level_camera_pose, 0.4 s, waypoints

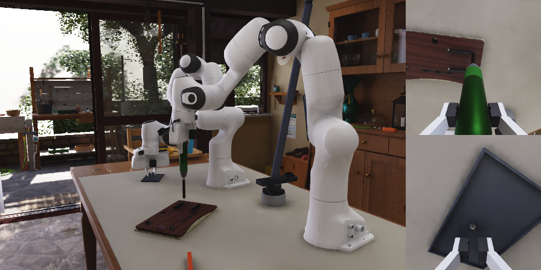R -284 458 1818, -1 100 0, 91 1 42, 9. L -82 246 1370, -2 100 1, 33 0 95, 33. Camera 487, 0 14 99, 100 1 0
R429614705499600500591501542009 L480561592498600501533500595033

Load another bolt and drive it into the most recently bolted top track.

R429614705499600500591501542010 L480563592498600501532500595000
